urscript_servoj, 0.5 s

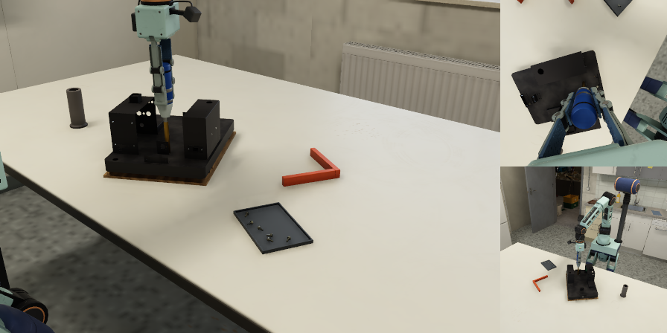R joints -18 21 -33 111 14 52 35, 464 -71 182, 1 0 -100, -84 -54 -1, 36. Torso joints 312. Base. Camera -203 -953 514, 66 62 -42, 69 -73 0
servoj([-0.3133, 0.3700, -0.5684, 1.9349, 0.2524, 0.9031, 0.6142])
rq_move(189)
set_torso([0.312])
set_base([0.000, 0.000, 0.0000])

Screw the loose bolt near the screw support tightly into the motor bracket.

servoj([-0.3094, 0.3759, -0.5660, 1.9345, 0.2574, 0.9019, 0.6095])
rq_move(255)
